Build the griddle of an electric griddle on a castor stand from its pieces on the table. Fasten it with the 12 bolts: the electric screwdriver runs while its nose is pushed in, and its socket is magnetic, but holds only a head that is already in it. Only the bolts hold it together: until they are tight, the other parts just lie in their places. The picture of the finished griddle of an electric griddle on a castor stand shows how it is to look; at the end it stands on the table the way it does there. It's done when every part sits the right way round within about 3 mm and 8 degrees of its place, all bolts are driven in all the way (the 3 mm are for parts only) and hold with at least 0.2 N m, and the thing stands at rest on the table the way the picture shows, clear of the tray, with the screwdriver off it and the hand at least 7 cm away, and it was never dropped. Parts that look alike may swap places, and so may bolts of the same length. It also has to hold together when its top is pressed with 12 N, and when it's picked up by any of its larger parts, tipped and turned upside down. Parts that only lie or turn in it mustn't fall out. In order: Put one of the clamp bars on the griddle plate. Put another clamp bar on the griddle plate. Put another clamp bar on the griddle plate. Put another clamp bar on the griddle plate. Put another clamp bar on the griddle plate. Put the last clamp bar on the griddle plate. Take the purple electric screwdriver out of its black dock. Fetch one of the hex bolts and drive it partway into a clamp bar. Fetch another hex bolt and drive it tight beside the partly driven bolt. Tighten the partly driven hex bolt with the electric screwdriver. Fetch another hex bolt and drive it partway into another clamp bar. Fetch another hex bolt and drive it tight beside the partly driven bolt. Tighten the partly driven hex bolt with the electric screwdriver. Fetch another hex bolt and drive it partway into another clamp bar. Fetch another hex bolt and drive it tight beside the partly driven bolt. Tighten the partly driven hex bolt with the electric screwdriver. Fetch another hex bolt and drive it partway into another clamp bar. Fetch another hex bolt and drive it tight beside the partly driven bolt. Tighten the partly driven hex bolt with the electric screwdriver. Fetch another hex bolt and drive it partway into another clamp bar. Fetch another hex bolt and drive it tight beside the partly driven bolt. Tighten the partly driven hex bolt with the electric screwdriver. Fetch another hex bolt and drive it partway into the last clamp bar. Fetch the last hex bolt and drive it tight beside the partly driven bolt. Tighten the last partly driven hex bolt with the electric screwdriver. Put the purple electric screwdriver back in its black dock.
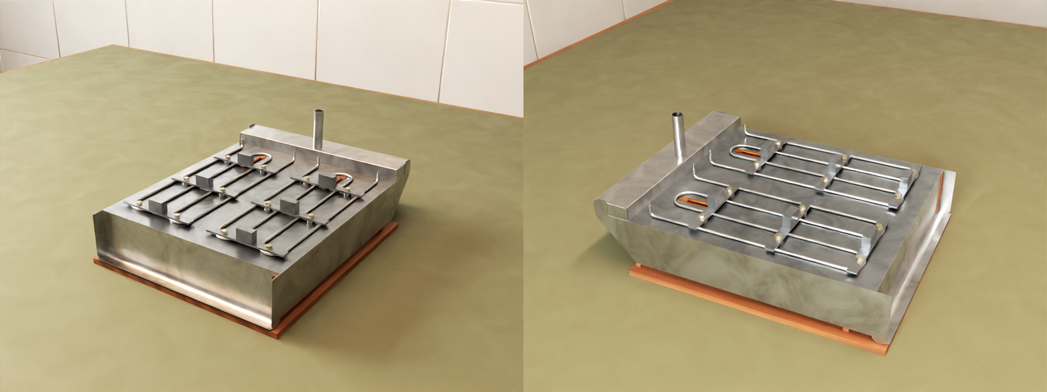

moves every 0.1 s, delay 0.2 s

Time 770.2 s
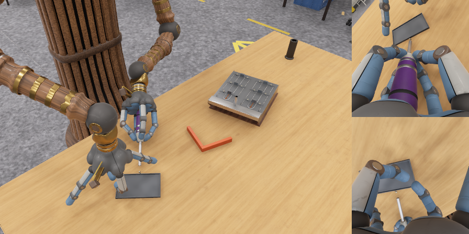C543 R453707391499600500445499584013t500484663i646500658m500516663r357500660e364592423 L469707442506543410405476482018t500519676i523500678m501482677r485500678e494682605

Lt503485491
Lt503485491
L500499502t503485491
Lt503485491
Lt503485491
Lt503485491
Lt503485491
Lt503485491
Lt503485491
Lt503485491
Lt503485491
Lt503485491
Lt503485491
Lt503485491
Lt503485491
Lt503485491
Lt503485491
Lt503485491e504498497
Lt503485491e513495495
Lt503485491e522491491
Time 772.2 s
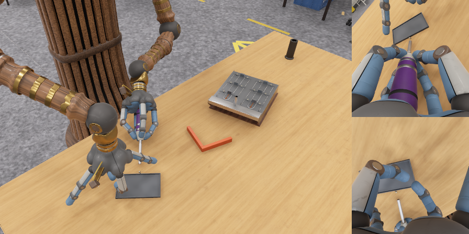C543 R453707391499600500445499584013t500484663i646500658m500516663r357500660e364592424 L469707443506543410405476482018t500519676i523500678m501482677r485500678e494682606

Lt503485491e527489489
Lt503485491e528488488
Lt503485491e527487487
Lt503485491e527485486
Lt503485491e527484485
